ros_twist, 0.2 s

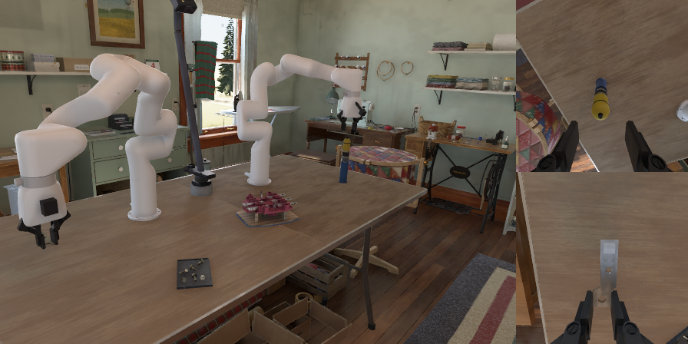R 304 -749 891, -3 2 -100, -4 100 2, 23. L 354 672 1061, 0 0 -100, -38 -92 0, 60. Camera 1310 -1024 1345, -66 70 -28, 72 69 3

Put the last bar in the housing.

right_twist: {linear: {x: 0.136, y: 0.165, z: 0.079}, angular: {x: 0.06, y: 0.02, z: 1.24}}
right_gripper: {position: 0.009}
left_twist: {linear: {x: 0.000, y: 0.000, z: 0.000}, angular: {x: 0.00, y: 0.00, z: 0.00}}
left_gripper: {position: 0.060}
